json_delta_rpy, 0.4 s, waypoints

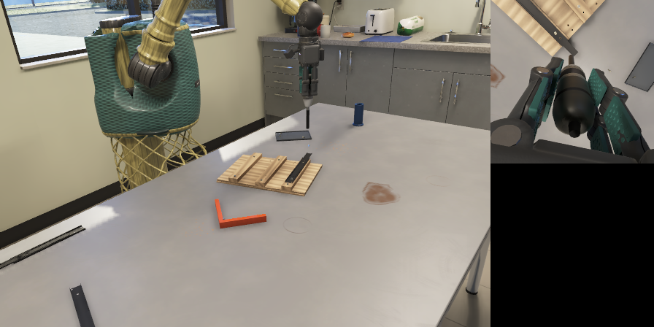R 740 -399 1033, 0 0 -100, -28 96 0, 33. Base. Camera 831 -1717 1374, -22 88 -42, 98 21 -6

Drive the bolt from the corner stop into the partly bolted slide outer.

{"arm": {"position": {"x": -44.6, "y": -92.3, "z": -1.9}, "rotation": {"roll": -0.3, "pitch": 0.3, "yaw": -25.5}, "grip": 0.21}}
